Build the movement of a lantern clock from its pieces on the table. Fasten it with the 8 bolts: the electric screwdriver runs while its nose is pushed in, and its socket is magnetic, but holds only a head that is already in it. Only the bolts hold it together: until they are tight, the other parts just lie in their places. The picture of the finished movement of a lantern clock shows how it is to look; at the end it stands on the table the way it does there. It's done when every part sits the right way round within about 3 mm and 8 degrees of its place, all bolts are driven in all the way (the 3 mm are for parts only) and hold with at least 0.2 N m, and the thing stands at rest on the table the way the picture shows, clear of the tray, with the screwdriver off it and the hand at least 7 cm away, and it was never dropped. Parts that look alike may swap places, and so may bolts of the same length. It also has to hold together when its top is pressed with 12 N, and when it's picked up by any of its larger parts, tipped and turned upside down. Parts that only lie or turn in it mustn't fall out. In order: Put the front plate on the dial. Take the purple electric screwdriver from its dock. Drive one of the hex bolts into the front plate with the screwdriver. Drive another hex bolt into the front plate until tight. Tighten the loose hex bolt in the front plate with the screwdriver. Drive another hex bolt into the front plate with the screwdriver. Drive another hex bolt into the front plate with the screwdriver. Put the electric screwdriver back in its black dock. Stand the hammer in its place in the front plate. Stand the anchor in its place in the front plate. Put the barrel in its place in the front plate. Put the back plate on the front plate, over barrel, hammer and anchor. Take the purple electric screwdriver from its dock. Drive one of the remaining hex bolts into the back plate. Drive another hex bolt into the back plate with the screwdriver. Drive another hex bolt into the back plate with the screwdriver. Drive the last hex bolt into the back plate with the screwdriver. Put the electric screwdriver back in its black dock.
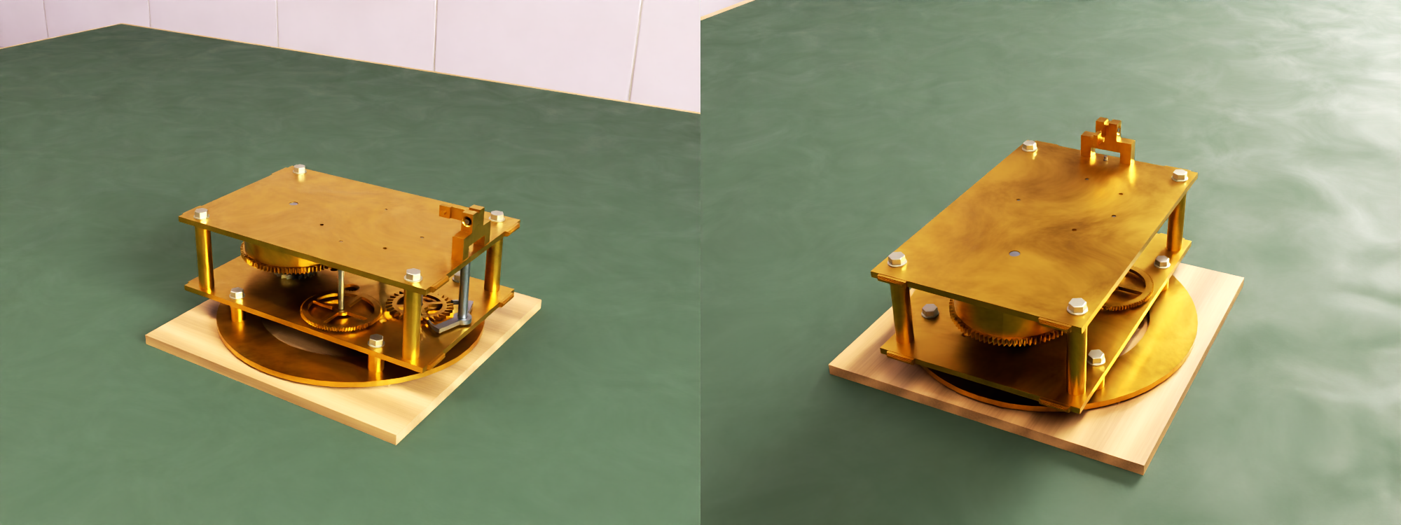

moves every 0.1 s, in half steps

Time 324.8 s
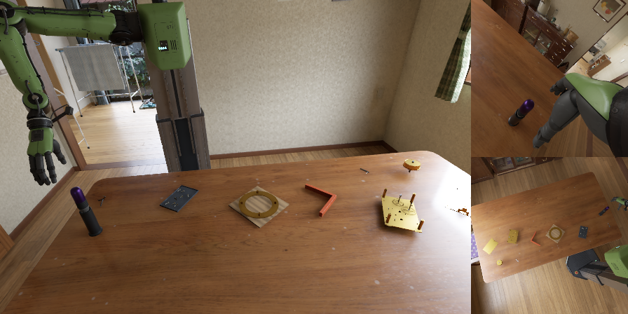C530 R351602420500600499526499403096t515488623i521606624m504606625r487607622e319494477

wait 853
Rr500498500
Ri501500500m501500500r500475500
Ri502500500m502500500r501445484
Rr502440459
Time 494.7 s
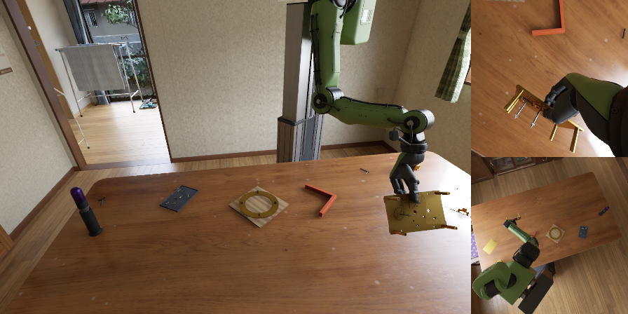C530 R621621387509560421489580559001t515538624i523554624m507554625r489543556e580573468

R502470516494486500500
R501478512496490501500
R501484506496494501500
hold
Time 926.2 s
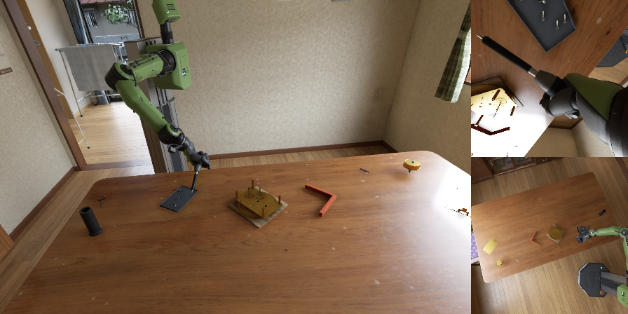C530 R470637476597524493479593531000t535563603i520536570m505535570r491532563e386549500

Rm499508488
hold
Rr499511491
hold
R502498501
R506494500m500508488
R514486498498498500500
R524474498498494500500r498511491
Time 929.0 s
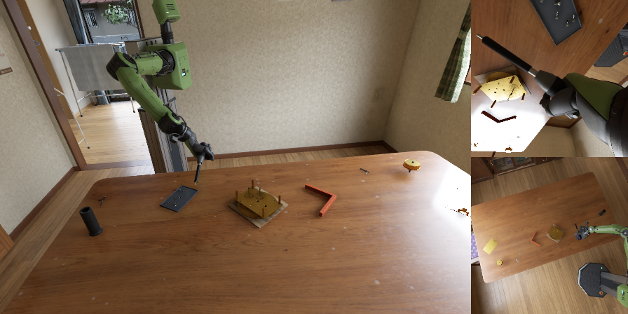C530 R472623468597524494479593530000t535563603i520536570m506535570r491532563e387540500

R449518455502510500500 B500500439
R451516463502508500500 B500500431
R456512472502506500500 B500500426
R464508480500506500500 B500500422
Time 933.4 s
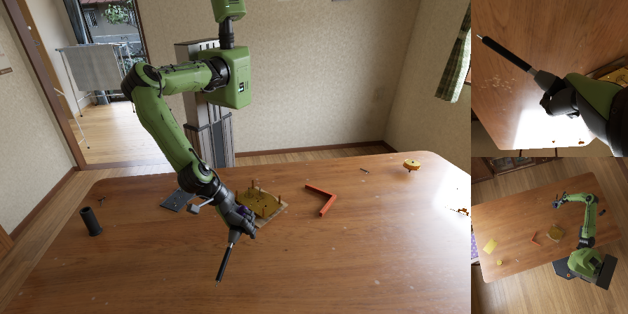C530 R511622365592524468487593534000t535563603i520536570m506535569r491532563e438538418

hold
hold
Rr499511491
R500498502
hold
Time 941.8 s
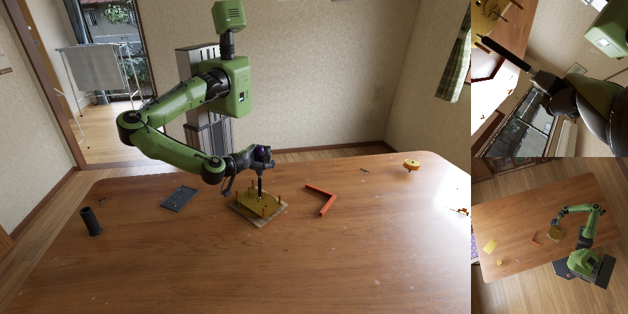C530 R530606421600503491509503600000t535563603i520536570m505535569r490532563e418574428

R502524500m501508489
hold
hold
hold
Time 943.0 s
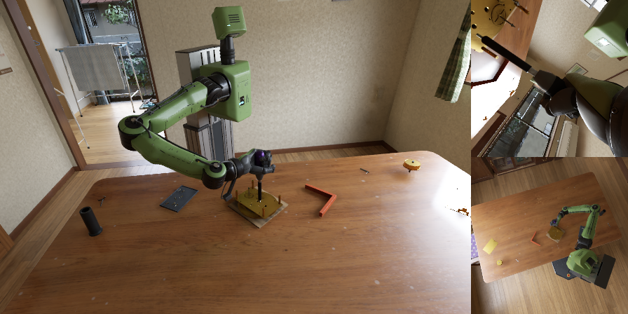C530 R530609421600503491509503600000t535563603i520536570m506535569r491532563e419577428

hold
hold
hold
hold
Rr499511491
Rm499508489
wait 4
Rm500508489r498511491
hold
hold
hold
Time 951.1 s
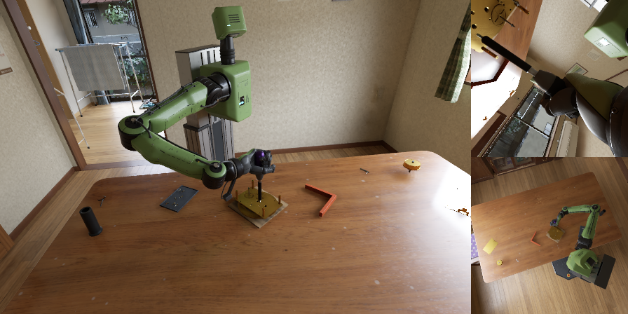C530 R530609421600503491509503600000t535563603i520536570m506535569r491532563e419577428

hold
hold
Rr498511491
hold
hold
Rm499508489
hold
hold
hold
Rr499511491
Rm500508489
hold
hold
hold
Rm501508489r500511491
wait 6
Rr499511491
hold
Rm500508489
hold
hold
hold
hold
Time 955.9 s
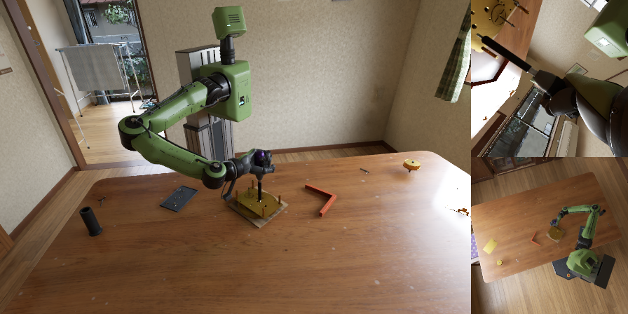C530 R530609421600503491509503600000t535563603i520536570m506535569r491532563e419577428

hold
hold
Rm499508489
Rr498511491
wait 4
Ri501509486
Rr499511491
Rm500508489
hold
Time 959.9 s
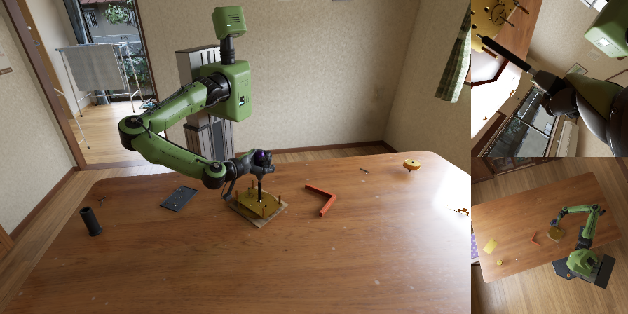C530 R530609421600503491509503600000t535563603i520536570m506535569r490532563e419577428

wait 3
R500500500r500511491
R500502498
R497508495502502500500
R494514493502504500500
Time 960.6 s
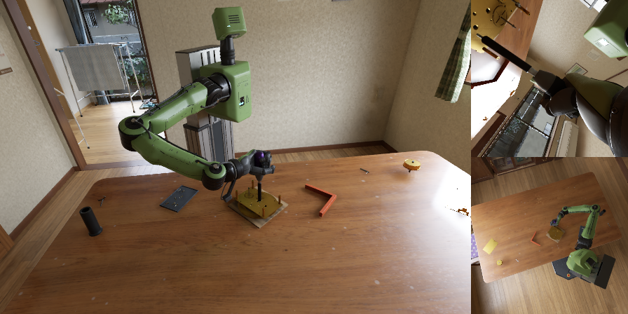C530 R530610421600503491509502600000t535563603i520536570m506535569r491532563e418578428

R494524493502508501500
R498534492500514502500m500508489r499511491
R500536494500518502500
R500534494500516502500
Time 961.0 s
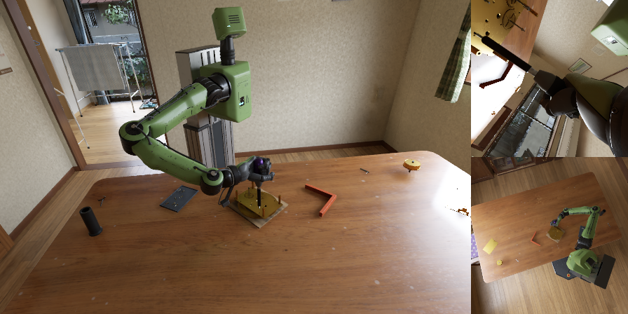C530 R529617419598503482518501598000t535563603i520536570m506535569r491532563e417583430

R499524496500512502500
R500514498
R500506500500504502500m499508489
hold
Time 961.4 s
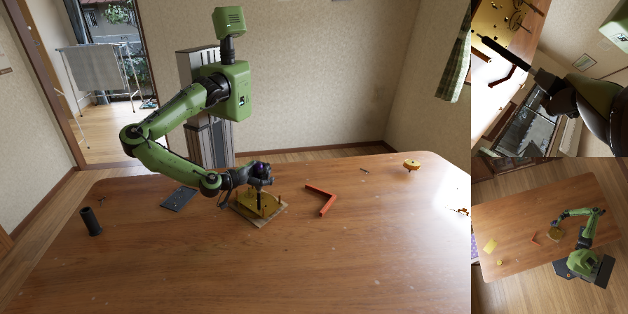C530 R529620418597503476524501597000t535563603i520536570m506535569r491532563e416586432

hold
Rr498511491
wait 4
Rm500508489r499511491
hold
hold
Ri502509485m501508489
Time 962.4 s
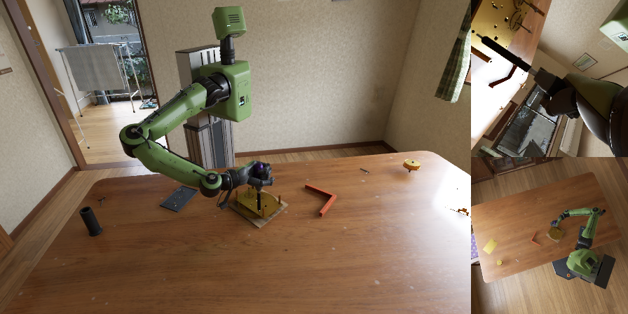C530 R529620418597503476524501597000t535563603i520536570m506535569r490532563e416586432

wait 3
Rr500511491
hold
Ri502509486
hold
hold
Rr499511491
Rm500508489
hold
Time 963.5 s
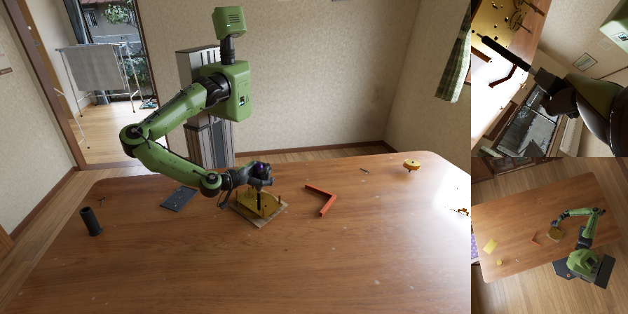C530 R529620418597503476524501597000t535563603i520536570m506535569r491532563e416586432

Ri501510486
Rm499508489
Rr498511491
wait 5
Rr499511491
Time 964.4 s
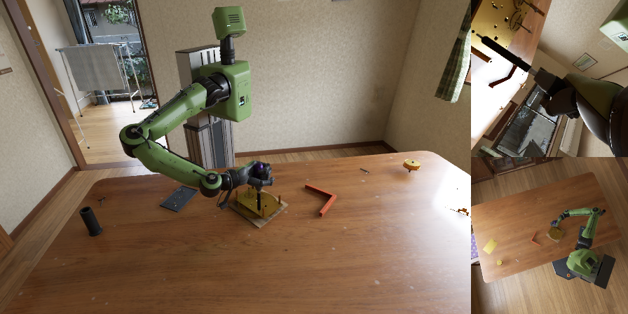C530 R529620418597503476524501597000t535563603i520536570m505535569r490532563e416586432

Rm500508489
hold
hold
hold
Rm501508489
hold
Rr500511491
hold
hold
hold
Rr499511491
hold
Rm500508489
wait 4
Rm499508489
hold
Rr498511491
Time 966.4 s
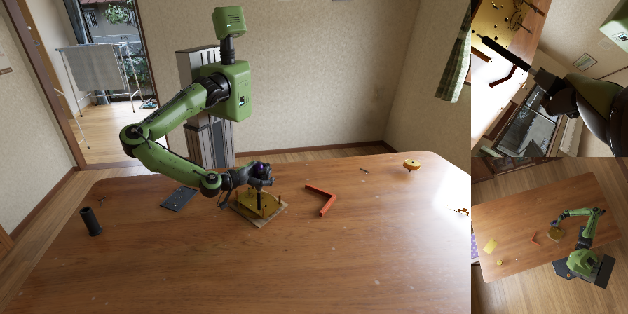C530 R529620418597503476524501597000t535563603i520536570m505535569r491532563e416586432

Ri502510487
hold
hold
hold
Rm500508489r499511491
hold
hold
hold
Rm501508489
Ri501510486
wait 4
Rr500511491
hold
Rm500508489
hold
hold
Rr499511491
hold
R500500500
hold
Rm499508489
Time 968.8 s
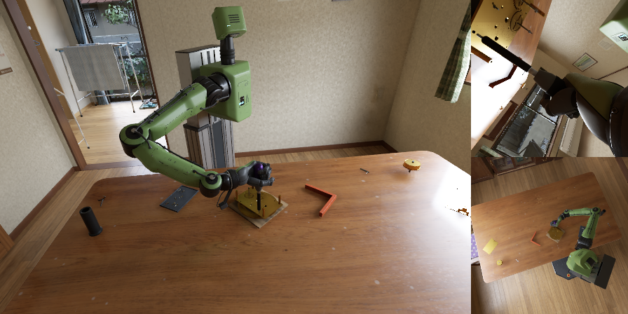C530 R529621418597503476524501597000t535563603i520536570m506535569r491532563e416586432

hold
hold
hold
hold
Rr498511491
hold
Rm500508489
hold
Rr499511491
Ri502510486
Rm501508489
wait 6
Rr500511491
hold
hold
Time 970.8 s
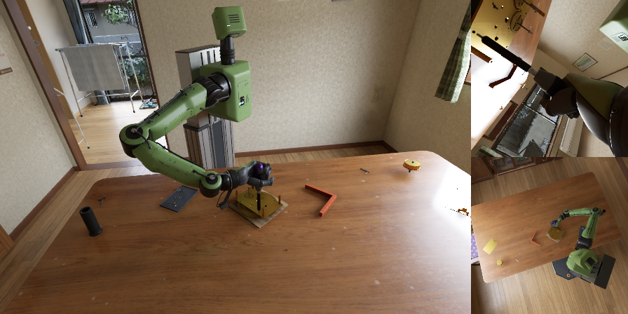C530 R529621418597503476524501597000t535563603i520536570m505535569r491532563e416586432

Rm500508489
hold
Rr499511491
hold
Rm499508489
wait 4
Rr498511491
hold
hold
hold
Rm500508489
hold
Rr499511491
hold
Rm501508489
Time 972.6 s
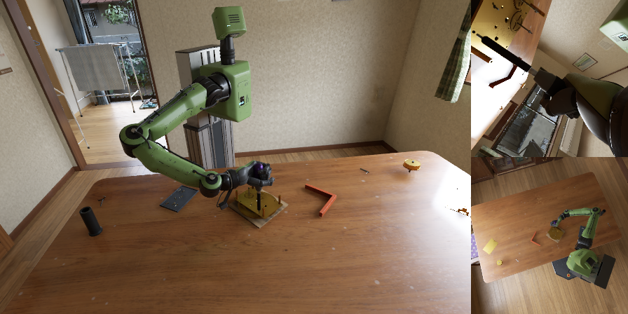C530 R529621418597503476524501597000t535563603i520536570m505535569r490532563e416586432

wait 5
Rr500511491
hold
hold
Rm500508489
hold
Rr499511491
Ri501509486
Rm499508488
hold
hold
hold
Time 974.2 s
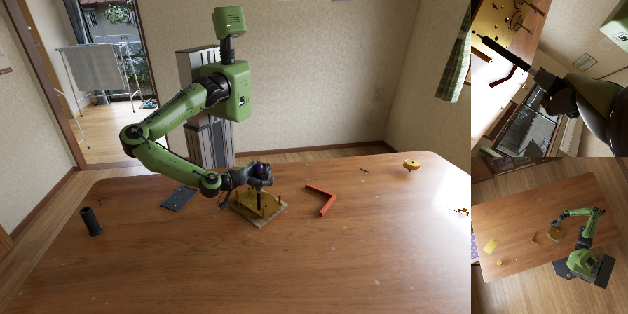C530 R529621418597503476524501597000t535563603i520536570m505535569r491532563e416586432

hold
Rr498511491
hold
Rm500508489
hold
hold
Rr499511491
hold
hold
Rm501508489
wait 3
R500500500r500511491
R500500498
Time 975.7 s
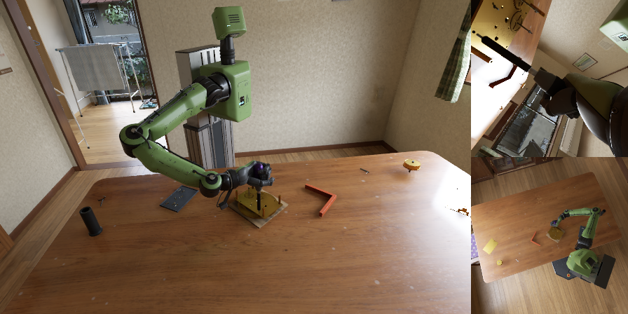C530 R529621417597503476524501597000t535563603i520536570m506535569r491532563e416586432

hold
R500500500
Rm500508489
hold
Rr499511491
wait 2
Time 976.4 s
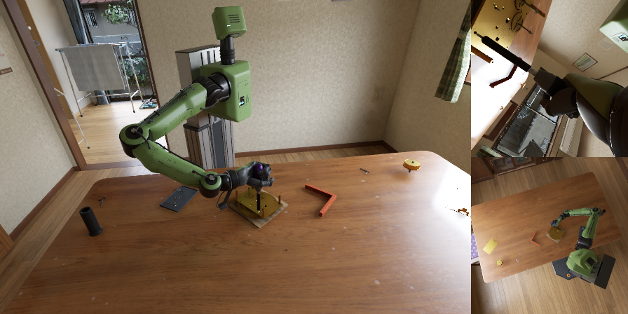C530 R528621417597503476524501597000t535563603i520536570m505535569r491532563e416586432

hold
Rm499508489
hold
hold
hold
Rr498511491
hold
hold
Rm500508489
hold
hold
Ri502509486r499511491
Rm501508489
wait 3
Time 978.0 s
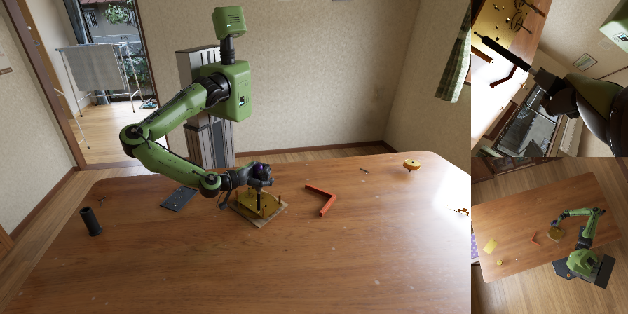C530 R528621417597503476524501597000t535563603i520536570m506535569r491532563e416586432

Rr500511491
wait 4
Rm500509489
Rr499511491
hold
Rm499508489
hold
hold
Rr498511491
hold
hold
Ri501510486
hold
Rm500508489
hold
Rr499511491
hold
hold
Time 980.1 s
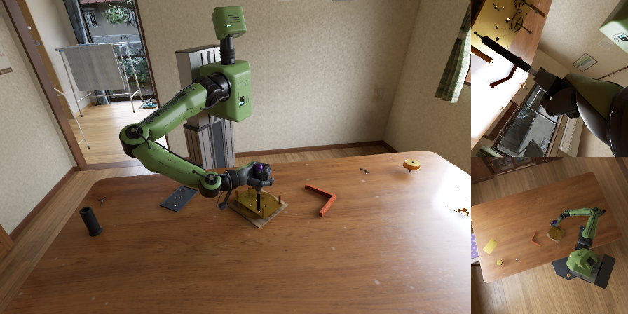C530 R528621417597503476524501597000t535563603i520536570m505535570r490532563e416586432

Rm501508489
Rr500511491
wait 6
Rm500508488r499511491
hold
hold
hold
hold
hold
Rm499508489
Rr498511491
hold
hold
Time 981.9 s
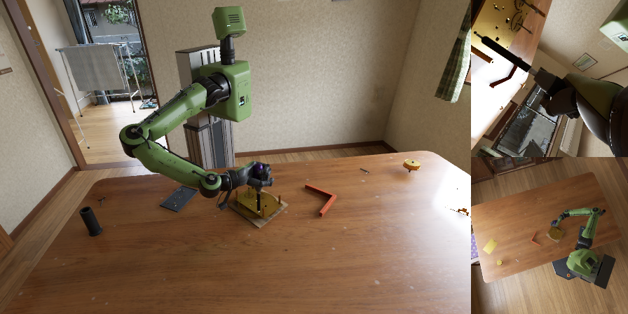C530 R528621417597503476524501597000t535563603i520536570m505535569r490532563e416586432

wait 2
R500504500
R500508500i502509486m500508489r499511491
R502512500
R502510501
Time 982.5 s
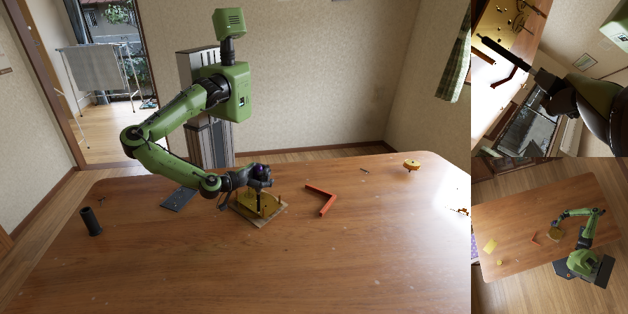C530 R528622417597503476524501597000t535563603i520536570m505535569r490532563e416587432

R500496500m501508489
Rr500511491
hold
hold
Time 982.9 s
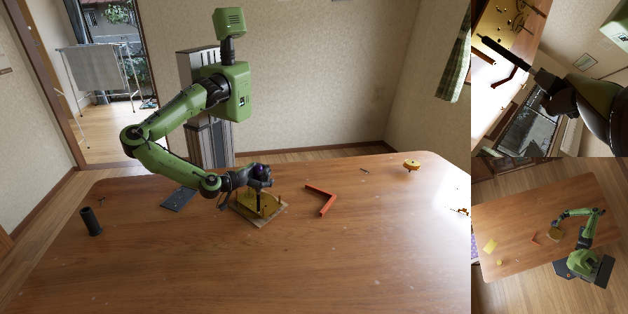C530 R528622417597504476524501597000t535563603i520536570m506535569r491532563e416586432

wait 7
Rm500508489
Rr499511491
hold
hold
Rm499508489
hold
Rr498511491
hold
hold
hold
hold
hold
Ri501510486
Rm500508489r499511491
hold
hold
Rm501508489
Rr500511491
hold
hold
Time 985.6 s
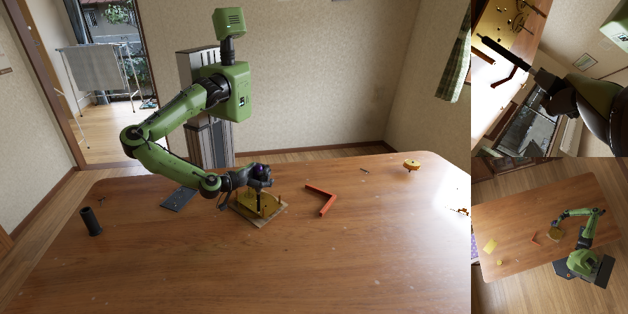C530 R528622417597503476524501597000t535563603i520536570m505535569r491532563e415586432

hold
hold
hold
hold
hold
hold
Rm500508488
Rr499511491
hold
hold
hold
Rm499508489
hold
hold
Rr498511491
hold
hold
Rm500508489
Ri502509486
hold
Rr499511491
Rm501508489
hold
Rr500512491
hold
hold
hold
hold
Rm500508489
hold
hold
Rr498511491
hold
Rm499508489
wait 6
Rm500508489r499511491
hold
hold
Ri501510486
Rr500511491
hold
Rm501508489
hold
hold
hold
hold
Rr499511491
hold
Rm500508489
hold
hold
hold
hold
hold
Rm499508489
Rr498511491
hold
hold
hold
hold
Rr499511491
Rm500508489
hold
hold
Ri502509486m501508489
Rr500511491
hold
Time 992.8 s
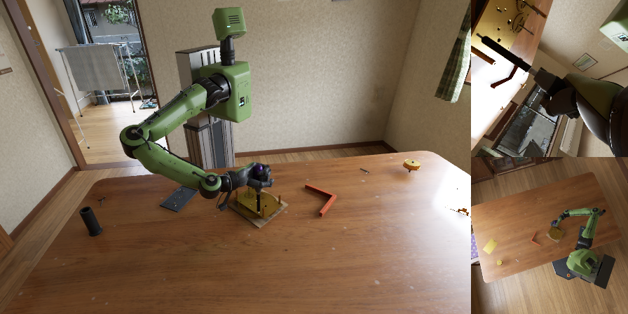C530 R528622417597503476524501597000t535563603i520536570m506535569r491532563e415586432

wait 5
Rr499511491
Rm500508489
hold
hold
Rm499508489
hold
hold
hold
Rr498511491
hold
R500500502
hold
Rr499511491
R503500503499500502500i501510486m500508489
hold
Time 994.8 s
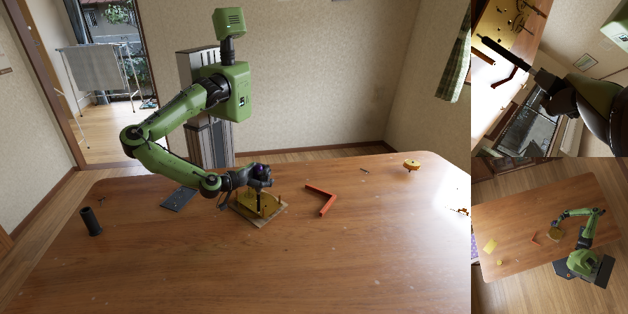C530 R528622418597504476524502597000t535563603i520536570m505535569r490532563e415586432

R503498503498500500500
Rm501508489
hold
R501498504
Rr500511491
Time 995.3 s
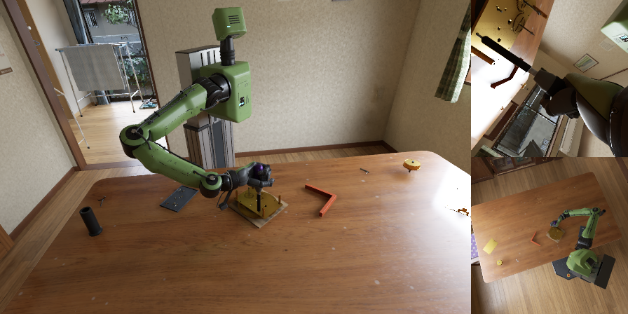C530 R529622418597503476524503597000t535563603i520536570m506535569r490532563e415586432

R501498504499498502500
R499500504
hold
hold
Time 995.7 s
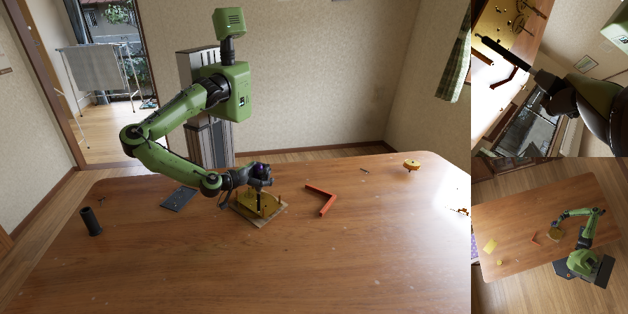C530 R529622419597503477523503597000t535563603i520536570m506535569r491532563e416585432

R501500498
hold
R501500498500502500500m500508489r499511491
hold
hold
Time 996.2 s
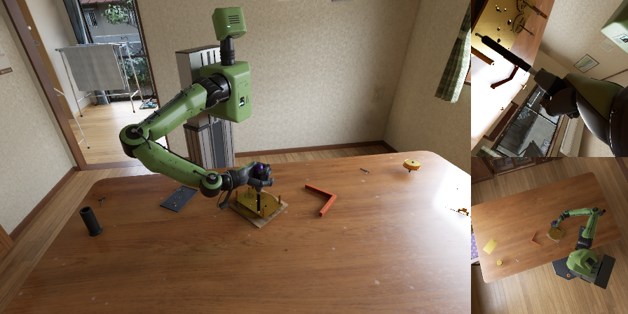C530 R529622418597503476524503597000t535563603i520536570m506535569r491532563e416586432

hold
R500498500
Rm499508489
Ri502509486
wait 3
R500502502
R500506502
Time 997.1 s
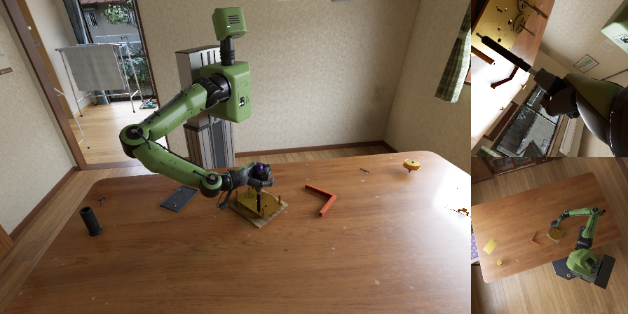C530 R529622418597503476524503597000t535563603i520536570m505535569r491532563e415586432

Rr498511491
R500494500m500509489
hold
hold
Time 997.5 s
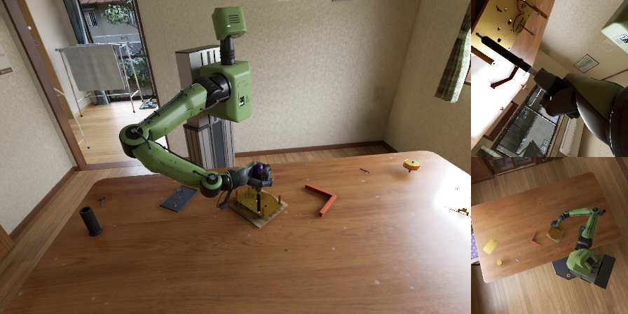C530 R529622418597503476524503597000t535563603i520536570m505535570r490532563e415585432

hold
R502500500m501508489r499511491
hold
hold
hold
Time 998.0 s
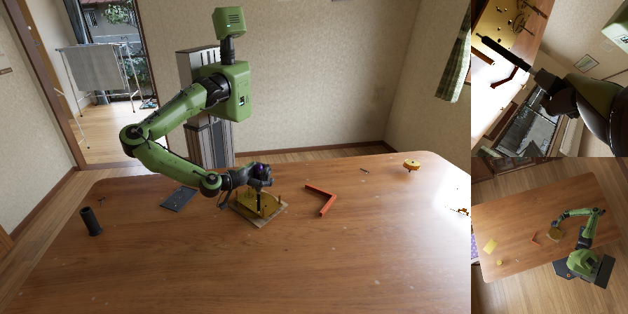C530 R529622418597503476524503597000t535563603i520536570m506535570r490532563e415586432

hold
hold
Rr500511491
Rm500508489
hold
hold
hold
hold
Ri501510486
Rm499508488
Rr499511490
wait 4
Rr498511491
hold
Rm500508489
hold
hold
Rr499511491
Rm501508489
hold
hold
hold
Rr500511491
hold
hold
hold
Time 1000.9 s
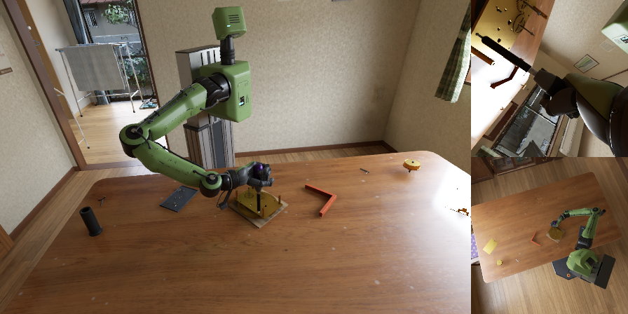C530 R529622418597503476524503597000t535563603i520536570m505535569r491532563e415586432

hold
Rm500508489
hold
hold
hold
Rr499511491
Rm499508489
hold
hold
hold
hold
Ri502510486
hold
Rr498511491
Rm500509489
hold
hold
hold
Rm501508489
Rr499512491
hold
hold
hold
Rr499511491
hold
Rm500508489
hold
hold
hold
hold
hold
Rr500511491
hold
Rm499508488
hold
hold
hold
Rr499511491
hold
hold
hold
Ri501510486m500508489
hold
hold
hold
hold
Rr498511491
hold
Rm501508488
hold
Rr499511491
hold
hold
hold
hold
Rm500508489
hold
Rr500511491
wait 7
Ri502509486
Rr499511490
Rm499508489
hold
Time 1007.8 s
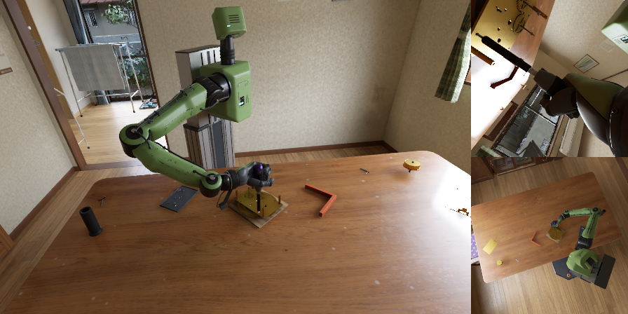C530 R529622418597503476524503597000t535563603i520536570m505535569r491532563e415586432

hold
hold
hold
hold
Rm500508489
Rr498511491
hold
hold
hold
hold
hold
Rr499511491
Rm501508489
hold
hold
Ri501510486
hold
Rr500511491
hold
Rm500508489
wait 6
Rm499508489r499511491
hold
hold
hold
hold
hold
Rm500508489
Rr498511491
hold
hold
hold
hold
hold
Rm501508489r499512491
hold
Ri502510486
hold
R504500499500502502500r500511491
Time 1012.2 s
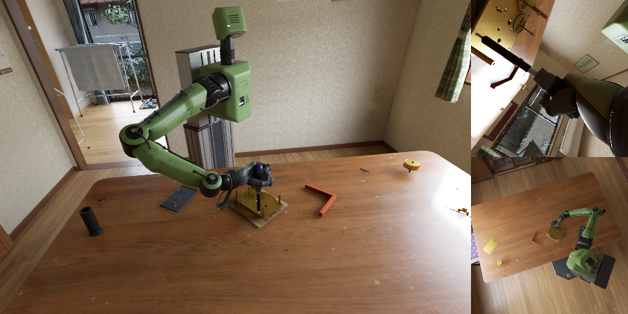C530 R529622418597503476524503597000t535563603i520536570m506535569r491532563e415586432

hold
R504500501
R502500500500500502500
Rm500508489
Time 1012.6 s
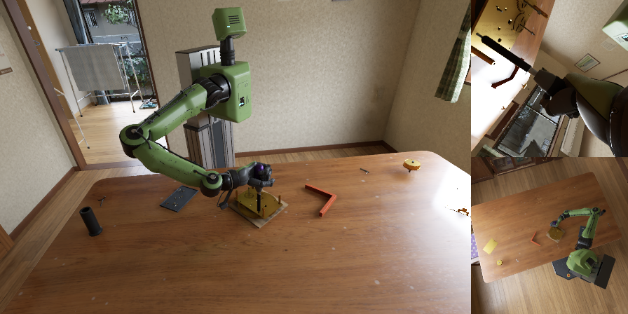C530 R529622418597504475525503597000t535563603i520536570m506535570r491532563e416586432

R498498500
R498498500500498500500
R498500500r499511491
Rm499508489
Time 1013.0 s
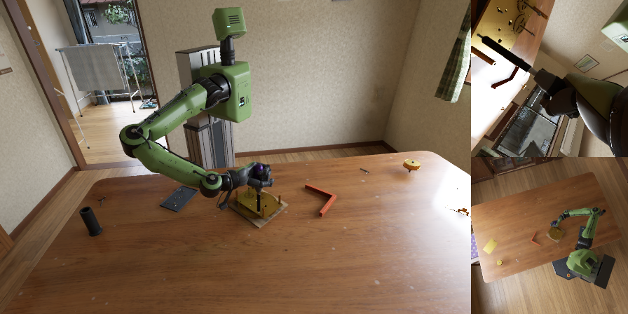C530 R529622418597504476524503597000t535563603i520536570m506535570r491532563e416586432

R502498501500502502500
hold
hold
hold
R502500500r498511491
